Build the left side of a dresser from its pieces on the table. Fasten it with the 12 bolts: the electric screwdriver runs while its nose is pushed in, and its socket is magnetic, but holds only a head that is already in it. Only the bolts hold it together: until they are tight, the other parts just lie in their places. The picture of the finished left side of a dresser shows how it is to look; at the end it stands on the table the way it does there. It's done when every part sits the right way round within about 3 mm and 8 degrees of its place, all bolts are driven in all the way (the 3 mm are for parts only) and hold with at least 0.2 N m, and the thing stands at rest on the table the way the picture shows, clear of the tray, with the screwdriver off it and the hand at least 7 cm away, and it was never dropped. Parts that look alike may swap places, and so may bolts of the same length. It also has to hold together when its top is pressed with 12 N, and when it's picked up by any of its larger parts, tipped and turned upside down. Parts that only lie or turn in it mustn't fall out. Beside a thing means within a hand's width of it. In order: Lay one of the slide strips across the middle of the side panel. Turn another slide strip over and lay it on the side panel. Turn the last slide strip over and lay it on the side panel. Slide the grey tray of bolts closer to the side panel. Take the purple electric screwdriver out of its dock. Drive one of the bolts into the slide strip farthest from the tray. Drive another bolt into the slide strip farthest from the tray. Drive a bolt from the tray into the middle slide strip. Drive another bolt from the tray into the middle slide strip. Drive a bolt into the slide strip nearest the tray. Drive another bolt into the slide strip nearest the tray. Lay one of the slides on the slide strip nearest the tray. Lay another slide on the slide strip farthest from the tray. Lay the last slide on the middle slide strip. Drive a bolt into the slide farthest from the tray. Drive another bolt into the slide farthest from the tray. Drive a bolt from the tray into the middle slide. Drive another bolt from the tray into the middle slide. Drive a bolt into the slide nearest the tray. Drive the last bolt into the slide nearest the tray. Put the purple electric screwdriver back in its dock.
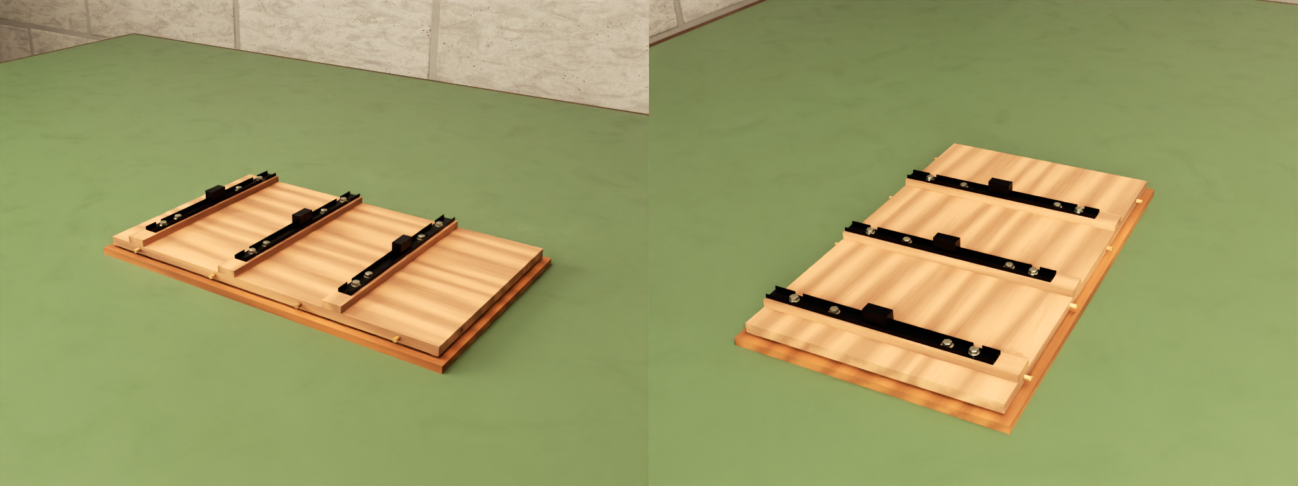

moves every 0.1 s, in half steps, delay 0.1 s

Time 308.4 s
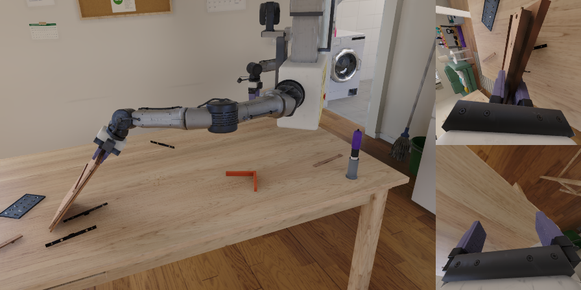C526 R545668750498600499534502594094e620620779 L382641511432573488572569509016e496603509

hold
hold
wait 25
L499504502
L504504505
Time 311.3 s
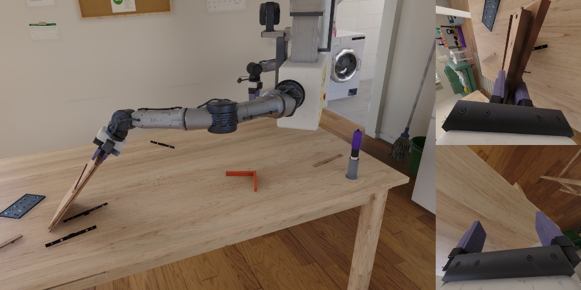C526 R545668750498600499534502594094e621620779 L382641510432573488572569509016e495604509

L511504506
L521502509500498497500
L533498513501498496500
L541496522499494494500
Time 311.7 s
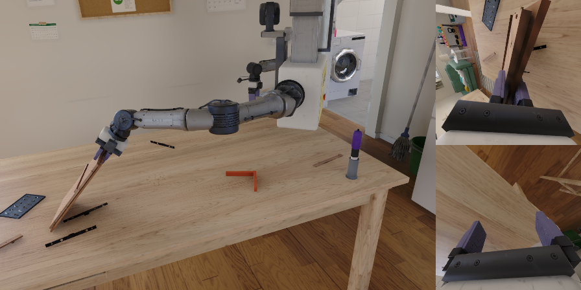C526 R545668750498600499534502594094e621620779 L384641512432572486572569510016e499604506

L545498533500486497500
L545498550501478496500
L544496564502474494500
L546494571502474494500
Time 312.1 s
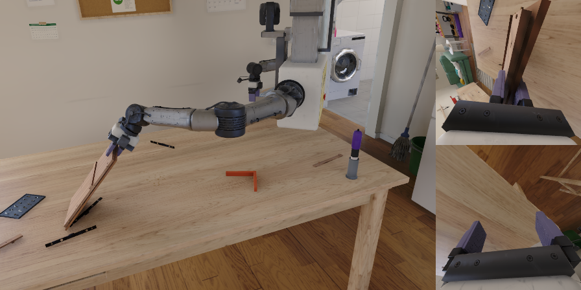C526 R545668750498600499534501594094e621620779 L394641520435573476570569520016e502604504

L553494572504474495500e494484508
L561492565504482495500
L571492555504492495500
L581494543504502495500
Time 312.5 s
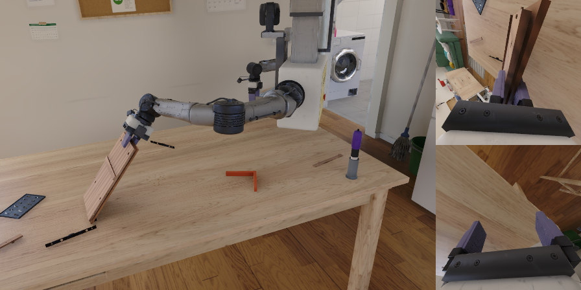C526 R545668750498600499534501594094e621620779 L407639534442575467567566533016e503602503

L588496533504508495500
L592492526502510494500
L590492524502510494500
L585492528503508492500
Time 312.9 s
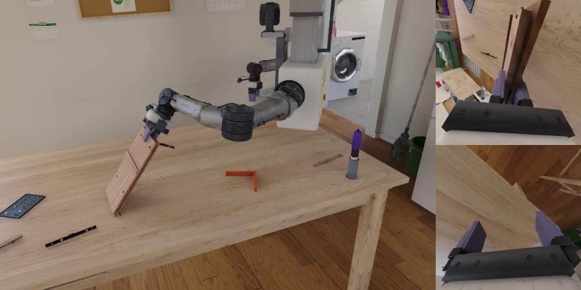C526 R545668750498600499534502594094e621620779 L426638541443577470570564532016e511607497

R500500500 L581492533503504492500
L574494535502498494500e513498493
L567494534502496494500
L558492533502498491500
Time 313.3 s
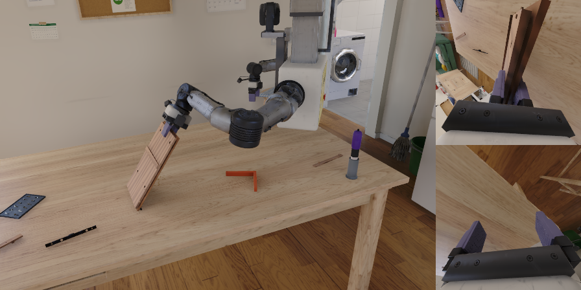C526 R545668750498600499534501594094e621619779 L442637547446579472572561533016e515608495

L548492530502498494500
L534494524502498494500
L519492518
L504488508
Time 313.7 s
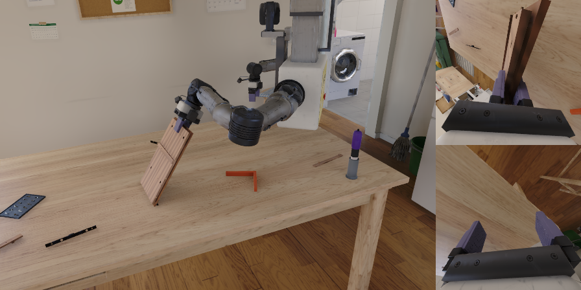C526 R545668750498600499534501594094e621619779 L451636553449581471573559536016e514606495

L492482501
L479470491500500500500
L471460485
L469458484
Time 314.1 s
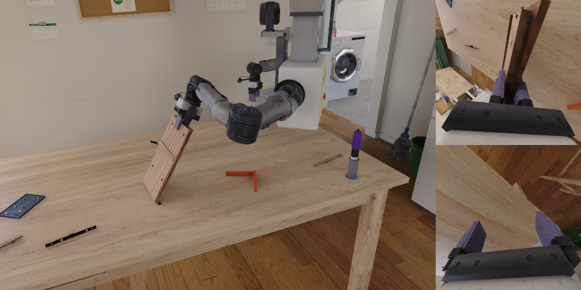C526 R545668750498600499534501594094e621619779 L449631553451583472575556536016e512605496

L473464486
L480472490499500504500
L488480493
hold
